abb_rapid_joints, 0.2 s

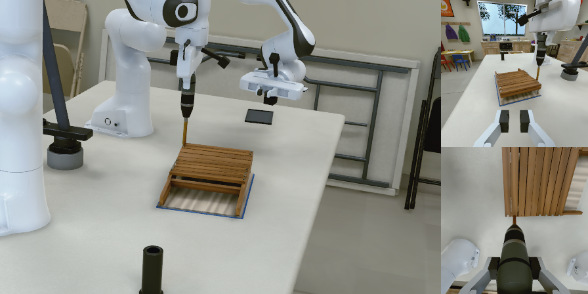R joints 28 1 32 129 0 50 54, 319 97 262, 0 1 -100, 11 -99 -1, 37. L joints -52 29 30 126 49 93 31, 488 343 194, -20 -98 -7, -98 20 0, 14. Camera 830 -1692 751, -21 92 -34, 97 25 8
T_ROB_R: MoveAbsJ [28.4,0.9,32.0,128.6,-0.1,50.3,53.8], vmax, fine, tool0;
T_ROB_R: g_MoveTo 36.5;
T_ROB_L: MoveAbsJ [-52.4,29.2,30.4,126.3,48.9,93.3,30.8], vmax, fine, tool0;
T_ROB_L: g_MoveTo 13.7;

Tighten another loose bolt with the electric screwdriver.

T_ROB_R: MoveAbsJ [28.5,1.0,32.1,128.7,-0.8,50.2,54.4], vmax, fine, tool0;
T_ROB_R: g_MoveTo 1.3;
